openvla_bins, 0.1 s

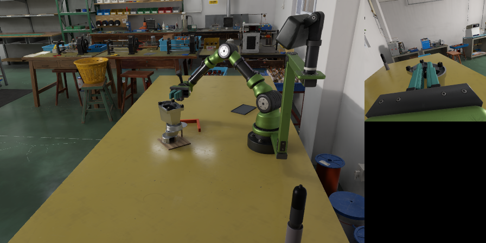R -42 -121 1380, -33 31 -89, -95 -10 31, 13. Camera 648, -4 -92 -39

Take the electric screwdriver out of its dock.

128 126 127 128 128 128 36
